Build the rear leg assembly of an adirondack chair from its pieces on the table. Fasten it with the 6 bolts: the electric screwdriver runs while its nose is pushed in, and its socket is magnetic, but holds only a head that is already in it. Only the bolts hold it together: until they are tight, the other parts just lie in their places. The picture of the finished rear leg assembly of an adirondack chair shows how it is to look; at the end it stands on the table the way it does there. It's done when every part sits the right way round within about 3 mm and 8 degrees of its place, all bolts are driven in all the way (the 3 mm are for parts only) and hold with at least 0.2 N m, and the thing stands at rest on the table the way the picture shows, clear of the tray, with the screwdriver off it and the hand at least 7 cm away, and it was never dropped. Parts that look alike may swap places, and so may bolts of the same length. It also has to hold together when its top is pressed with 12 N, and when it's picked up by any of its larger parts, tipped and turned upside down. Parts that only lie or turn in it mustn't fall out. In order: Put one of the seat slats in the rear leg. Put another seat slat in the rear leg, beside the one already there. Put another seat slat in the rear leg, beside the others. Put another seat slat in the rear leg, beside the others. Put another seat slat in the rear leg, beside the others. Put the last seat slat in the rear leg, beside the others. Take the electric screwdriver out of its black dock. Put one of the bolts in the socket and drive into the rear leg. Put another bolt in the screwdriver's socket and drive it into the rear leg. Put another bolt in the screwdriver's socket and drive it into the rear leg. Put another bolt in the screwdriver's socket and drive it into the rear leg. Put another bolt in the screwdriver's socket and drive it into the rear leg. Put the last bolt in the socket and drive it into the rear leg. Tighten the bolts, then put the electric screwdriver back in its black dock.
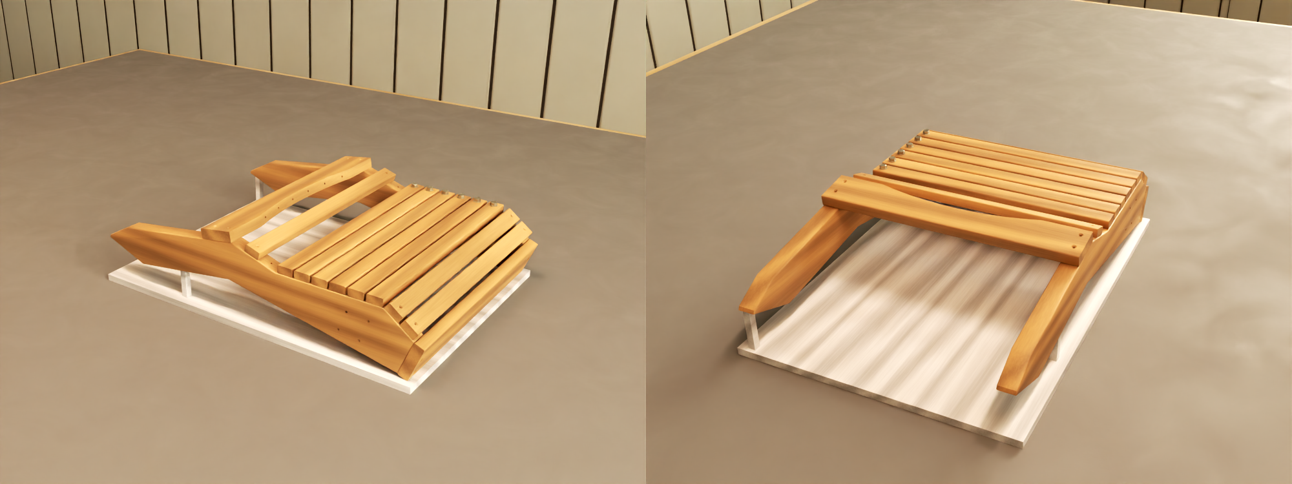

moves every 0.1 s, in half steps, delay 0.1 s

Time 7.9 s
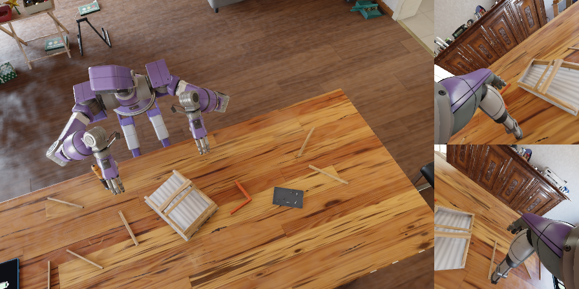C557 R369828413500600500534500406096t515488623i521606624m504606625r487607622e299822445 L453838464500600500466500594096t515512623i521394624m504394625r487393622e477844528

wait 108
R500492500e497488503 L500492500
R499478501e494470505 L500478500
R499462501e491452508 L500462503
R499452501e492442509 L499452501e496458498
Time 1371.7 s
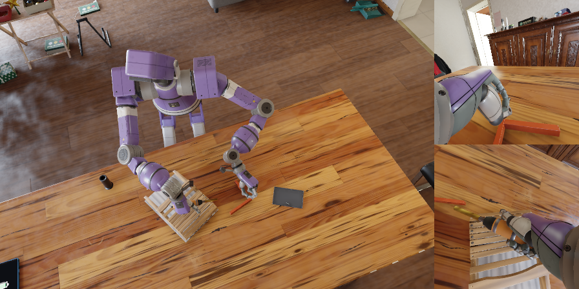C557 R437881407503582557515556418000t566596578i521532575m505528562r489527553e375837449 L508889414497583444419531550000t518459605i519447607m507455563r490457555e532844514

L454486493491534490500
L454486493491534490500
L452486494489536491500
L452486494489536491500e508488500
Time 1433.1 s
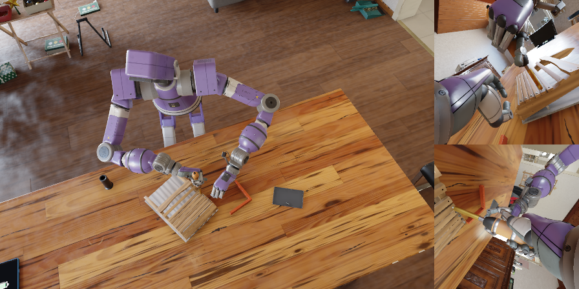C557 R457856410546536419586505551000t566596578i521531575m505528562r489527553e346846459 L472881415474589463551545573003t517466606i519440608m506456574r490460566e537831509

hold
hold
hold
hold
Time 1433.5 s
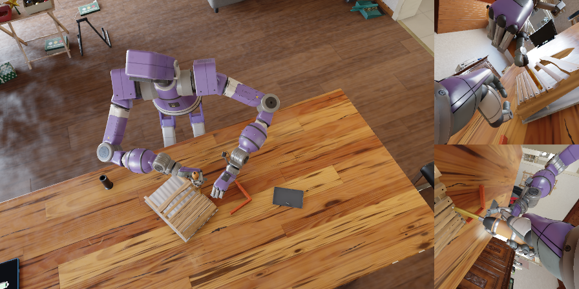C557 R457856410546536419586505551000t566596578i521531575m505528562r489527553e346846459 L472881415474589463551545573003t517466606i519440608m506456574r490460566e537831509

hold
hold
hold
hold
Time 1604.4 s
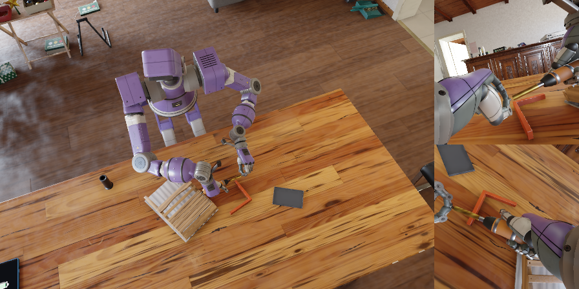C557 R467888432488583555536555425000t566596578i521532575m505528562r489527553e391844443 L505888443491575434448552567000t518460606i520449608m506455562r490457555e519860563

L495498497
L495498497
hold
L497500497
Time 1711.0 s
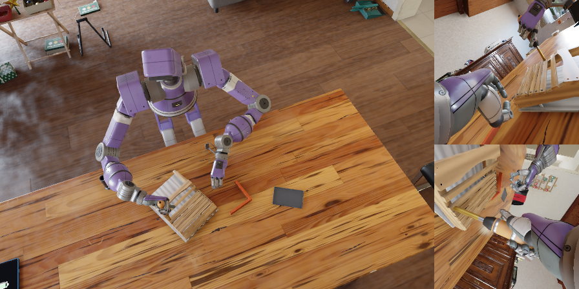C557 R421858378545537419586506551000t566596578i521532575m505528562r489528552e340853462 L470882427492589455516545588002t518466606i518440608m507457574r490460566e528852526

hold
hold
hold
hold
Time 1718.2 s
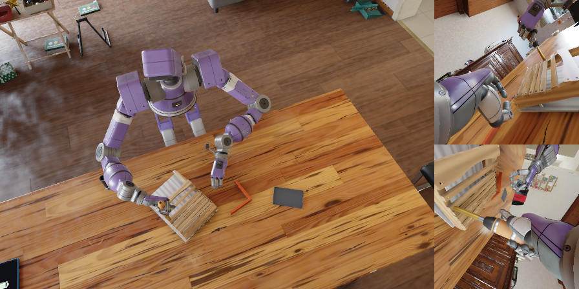C557 R421858377545537419586506551000t566596578i521532575m505528562r489528552e340853462 L470882427492589455516545588002t518466606i518440608m507457574r490460566e528852526

hold
hold
hold
hold
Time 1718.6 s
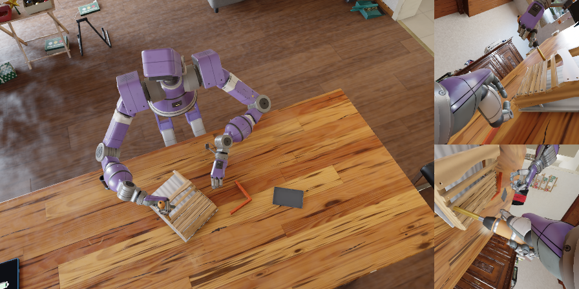C557 R421858377545537419586506551000t566596578i521532575m505528562r489528552e340853462 L470882427492589455516545588002t518466606i518440608m507457574r490460566e528852526

hold
hold
hold
hold
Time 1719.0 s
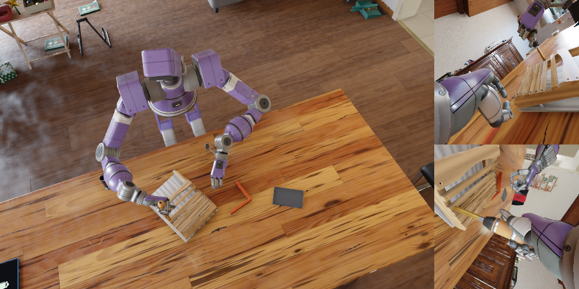C557 R421858377545537419586506551000t566596578i521532575m505528562r489528552e340853462 L470882427492589455516545588002t518466606i518440608m507457574r490460566e528852526

hold
hold
hold
hold
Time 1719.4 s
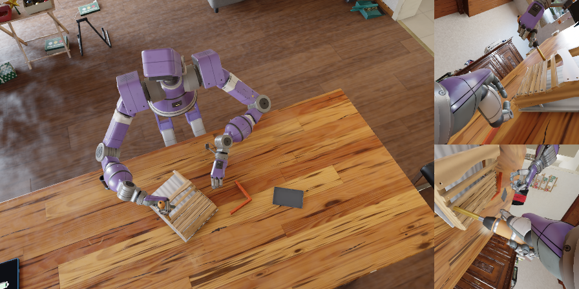C557 R421858377545537419586506551000t566596578i521532575m505528562r489528552e340853462 L470882427492589455516545588002t518466606i518440608m507457574r490460566e528852526

hold
hold
hold
hold
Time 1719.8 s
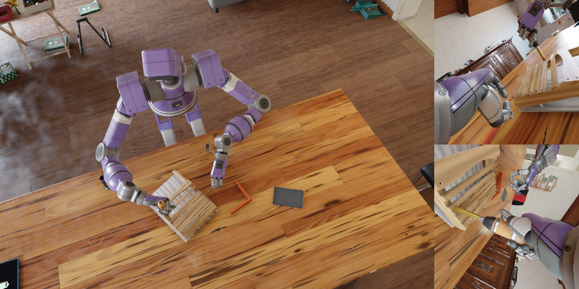C557 R421858377545537419586506551000t566596578i521532575m505528562r489528552e340853462 L470882427492589455516545588002t518466606i518440608m507457574r490460566e528852526

hold
hold
hold
hold
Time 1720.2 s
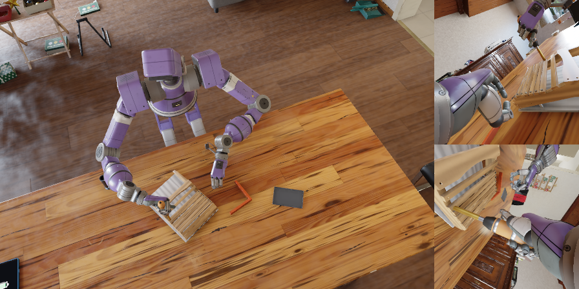C557 R421858377545537419586506551000t566596578i521532575m505528562r489528552e340853462 L470882427492589455516545588002t518466606i518440608m507457574r490460566e528852526

hold
hold
hold
hold
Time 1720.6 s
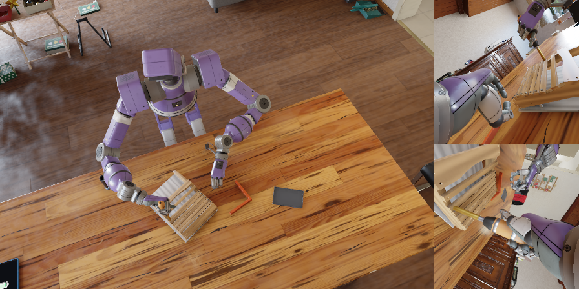C557 R421858377545537419586506551000t566596578i521532575m505528562r489528552e340853462 L470882427492589455516545588002t518466606i518440608m507457574r490460566e528852526

hold
hold
hold
hold
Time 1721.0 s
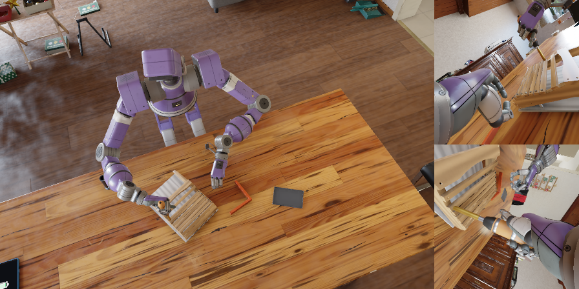C557 R421858377545537419586506551000t566596578i521532575m505528562r489528552e340853462 L470882427492589455516545588002t518466606i518440608m507457574r490460566e528852526

hold
hold
hold
hold
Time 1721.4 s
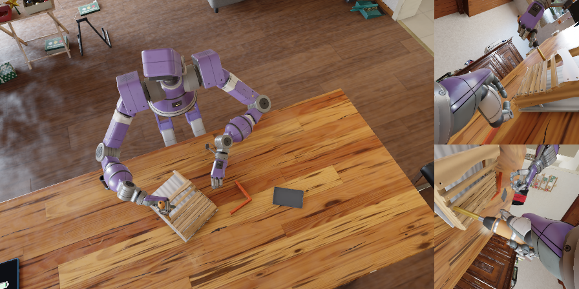C557 R421858377545537419586506551000t566596578i521532575m505528562r489528552e340853462 L470882427492589455516545588002t518466606i518440608m507457574r490460566e528852526

hold
hold
hold
hold
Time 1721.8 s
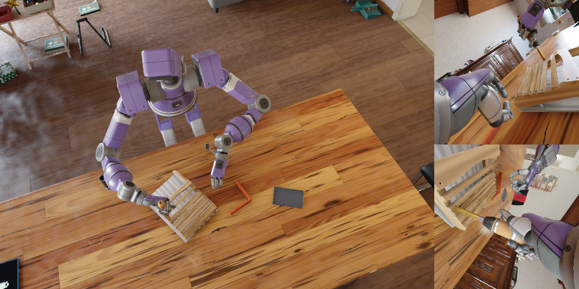C557 R421858377545537419586506551000t566596578i521532575m505528562r489528552e340853462 L470882427492589455516545588002t518466606i518440608m507457574r490460566e528852526

hold
hold
hold
hold
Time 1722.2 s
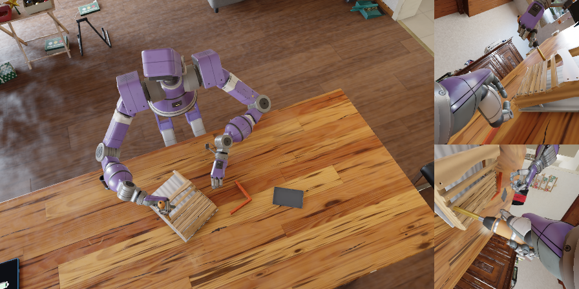C557 R421858377545537419586506551000t566596578i521532575m505528562r489528552e340853462 L470882427492589455516545588002t518466606i518440608m507457574r490460566e528852526

hold
hold
hold
hold
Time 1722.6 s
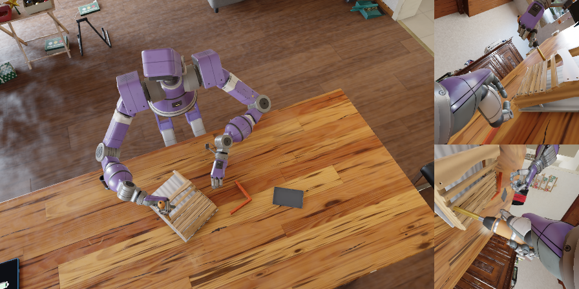C557 R421858377545537419586506551000t566596578i521532575m505528562r489528552e340853462 L470882427492589455516545588002t518466606i518440608m507457574r490460566e528852526

hold
hold
hold
hold
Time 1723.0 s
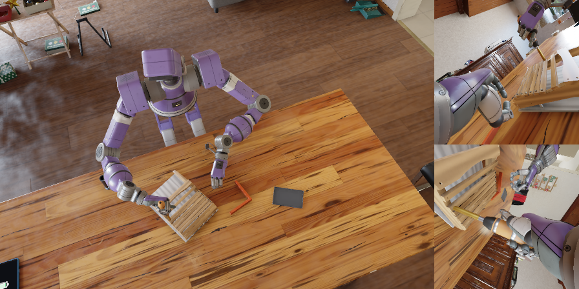C557 R421858377545537419586506551000t566596578i521532575m505528562r489528552e340853462 L470882427492589455516545588002t518466606i518440608m507457574r490460566e528852526

hold
hold
hold
hold
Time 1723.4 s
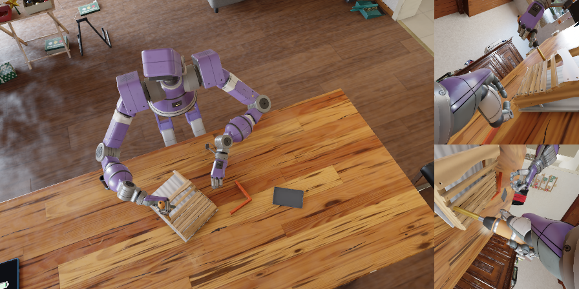C557 R421858377545537419586506551000t566596578i521532575m505528562r489528552e340853462 L470882427492589455516545588002t518466606i518440608m507457574r490460566e528852526

hold
hold
hold
hold
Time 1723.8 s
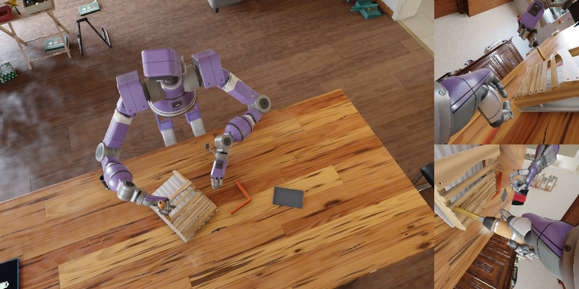C557 R421858377545537419586506551000t566596578i521532575m505528562r489528552e340853462 L470882427492589455516545588002t518466606i518440608m507457574r490460566e528852526

hold
hold
hold
hold
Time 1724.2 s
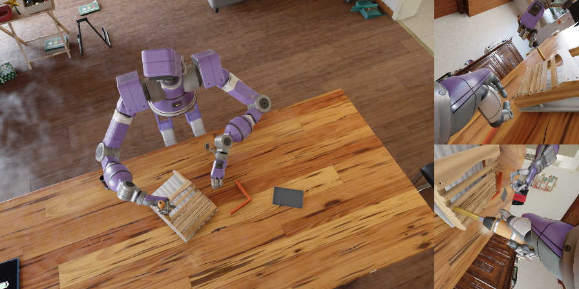C557 R421858377545537419586506551000t566596578i521532575m505528562r489528552e340853462 L470882427492589455516545588002t518466606i518440608m507457574r490460566e528852526

hold
hold
hold
hold
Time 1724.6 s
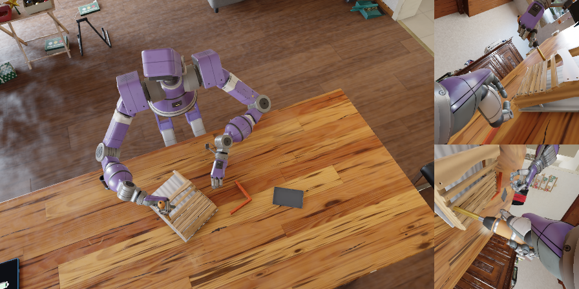C557 R421858377545537419586506551000t566596578i521532575m505528562r489528552e340853462 L470882427492589455516545588002t518466606i518440608m507457574r490460566e528852526

hold
hold
hold
R501500499
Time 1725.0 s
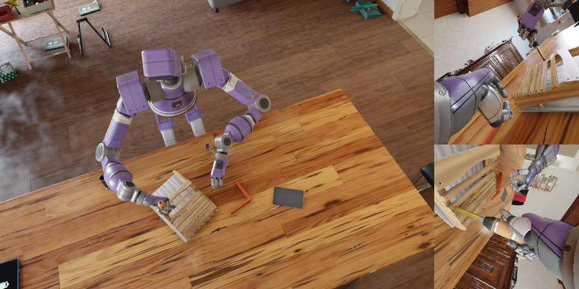C557 R421858377545537419586506551000t566596578i521532575m505528562r489528552e340853462 L470882427492589455516545588002t518466606i518440608m507457574r490460566e528852526

hold
hold
R501498499
hold
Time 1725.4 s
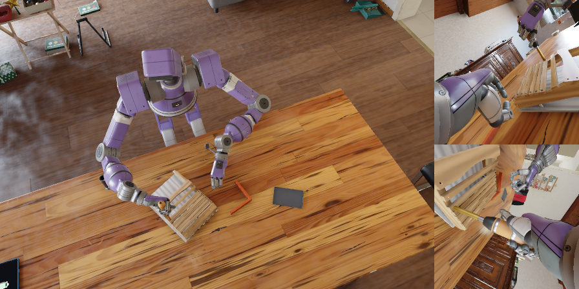C557 R421858377545537419586506551000t566596578i521532575m505528562r489528552e340853462 L470882427492589455516545588002t518466606i518440608m507457574r490460566e528852526

hold
R501500499
hold
hold
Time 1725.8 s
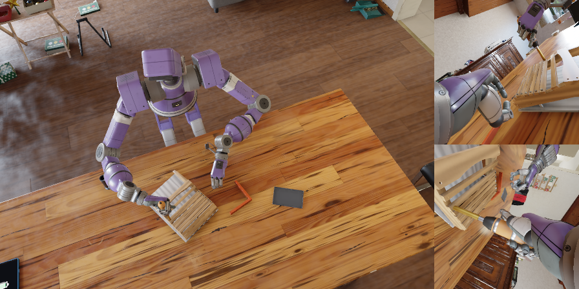C557 R421858377545537419586506551000t566596578i521532575m505528562r489528553e340853462 L470882427492589455516545588002t518466606i518440608m507457574r490460566e528852526

hold
hold
hold
hold
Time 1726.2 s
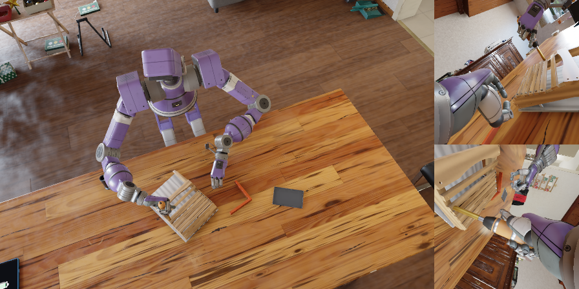C557 R421858377545537419586506551000t566596578i521532575m505528562r489528553e341853461 L470882427492589455516545588002t518466606i518440608m507457574r490460566e528852526

hold
hold
hold
hold
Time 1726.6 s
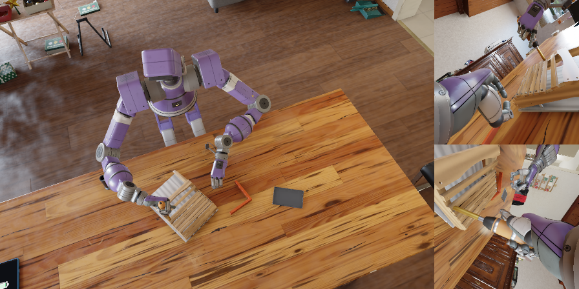C557 R421858377545537419586506551000t566596578i521532575m505528562r489528553e341853461 L470882427492589455516545588002t518466606i518440608m507457574r490460566e528852526

hold
hold
hold
hold
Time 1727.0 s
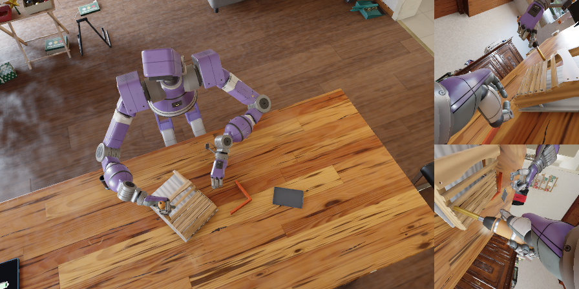C557 R421858377545537419586506551000t566596578i521532575m505528562r489528553e341853461 L470882427492589455516545588002t518466606i518440608m507457574r490460566e528852526

hold
hold
hold
hold
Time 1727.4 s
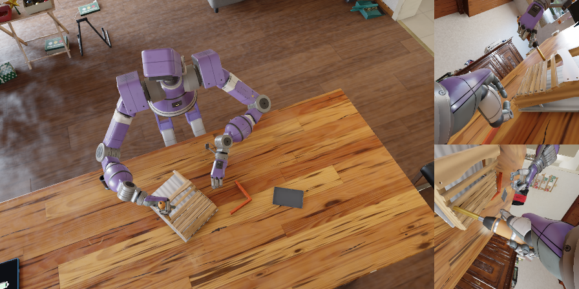C557 R421858377545537419586506551000t566596578i521532575m505528562r489528553e341853461 L470882427492589455516545588002t518466606i518440608m507457574r490460566e528852526

hold
hold
hold
hold
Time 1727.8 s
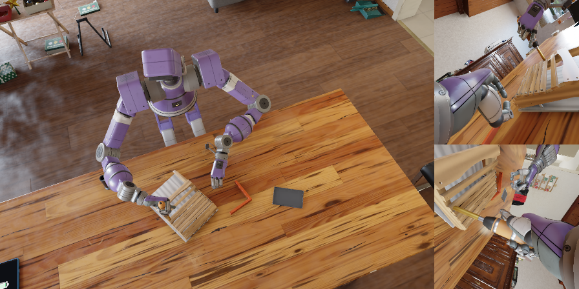C557 R421858377545537419586506551000t566596578i521532575m505528562r489528553e341853461 L470882427492589455516545588002t518466606i518440608m507457574r490460566e528852526

hold
hold
hold
hold
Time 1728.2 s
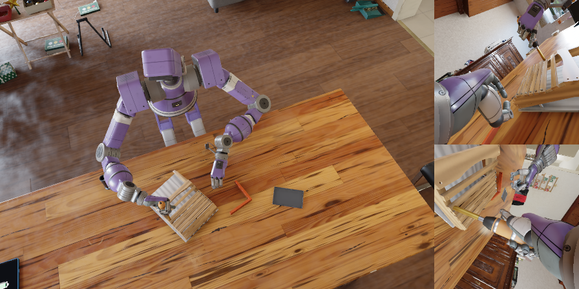C557 R421858377545537419586506551000t566596578i521532575m505528562r489528553e341853461 L470882427492589455516545588002t518466606i518440608m507457574r490460566e528852526

hold
hold
hold
hold
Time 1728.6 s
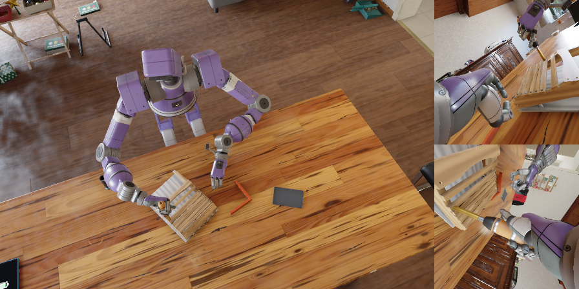C557 R421858377545537419586506551000t566596578i521532575m505528562r489528553e341853461 L470882427492589455516545588002t518466606i518440608m507457574r490460566e528852526

hold
hold
hold
hold
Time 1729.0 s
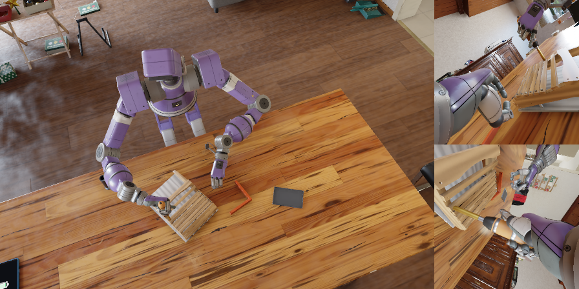C557 R421858377545537419586506551000t566596578i521532575m505528562r489528553e341853461 L470882427492589455516545588002t518466606i518440608m507457574r490460566e528852526

hold
hold
hold
hold
